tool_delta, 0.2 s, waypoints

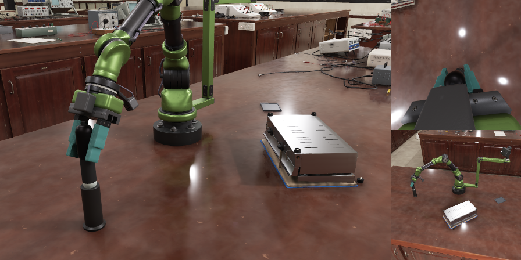R -223 304 669, -24 86 -46, -88 1 47, 39. Camera 479, 0 35 94, 100 0 0

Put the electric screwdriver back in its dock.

R500500500500500500523
